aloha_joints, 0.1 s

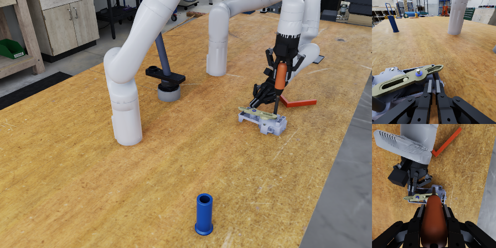R joints 54 38 19 72 -13 71 -124, 461 53 204, 0 0 -100, 100 0 0, 34. L joints -21 66 -32 111 -42 43 150, 376 65 51, -32 -83 -46, -93 36 1, 6. Camera 752 -1003 692, -46 69 -56, 84 55 -1
[-0.369, 1.150, -0.566, 1.929, -0.736, 0.756, 2.620, 0.07, 0.943, 0.671, 0.340, 1.260, -0.218, 1.247, -2.173, 0.40]

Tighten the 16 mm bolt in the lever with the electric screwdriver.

[-0.366, 1.155, -0.562, 1.931, -0.736, 0.741, 2.624, 0.09, 0.944, 0.664, 0.340, 1.269, -0.219, 1.244, -2.171, 0.29]
